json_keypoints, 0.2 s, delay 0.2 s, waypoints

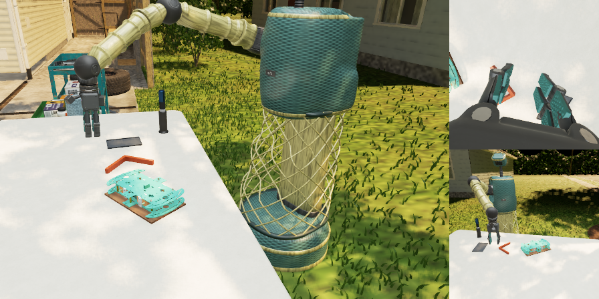R 996 -132 142, 5 -1 -100, -22 -97 0, 52. Base. Camera 1350 1121 599, -57 -72 -40, -79 61 3
{"arm": {"points": [990.0, -131.1, 261.8, 1004.5, -97.4, 142.0, 988.4, -167.3, 141.9]}, "base": [0.0, 0.0, 0.000]}

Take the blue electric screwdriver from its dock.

{"arm": {"points": [992.4, -111.6, 262.0, 1006.7, -78.8, 142.1, 990.6, -147.8, 142.3]}, "base": [0.0, 0.0, -0.180]}
